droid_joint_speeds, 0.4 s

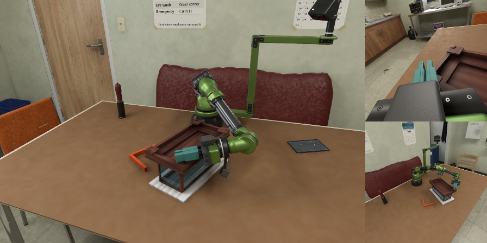R joints -9 65 38 64 122 -136 -7, 576 68 176, 40 -90 -16, -92 -40 -1, 6. Camera 1206 332 625, -84 -33 -43, -35 94 -3

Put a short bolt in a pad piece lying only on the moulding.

[-0.07, -0.03, -0.15, 0.00, 0.03, 0.13, -0.05, 1.00]
